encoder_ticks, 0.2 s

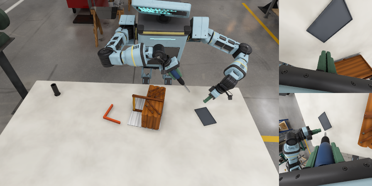R joints 110 20 -77 108 94 -66 88, 410 88 1088, 0 60 -80, 1 -80 -60, 34. L joints 59 72 -52 110 97 -69 79, 408 315 872, 0 -47 -88, 77 -56 30, 2. Torso joints 449. Base. Camera 1283 -98 1823, -70 -4 -71, -5 100 0
3301,2271,1175,3276,3116,1301,3050,34,2723,2868,1458,3305,3155,1266,2942,2,449,0,0,2048

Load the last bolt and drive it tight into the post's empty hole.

3245,2238,1160,3260,3051,1375,3056,1,2715,2877,1469,3296,3209,1282,3091,0,450,0,0,2048
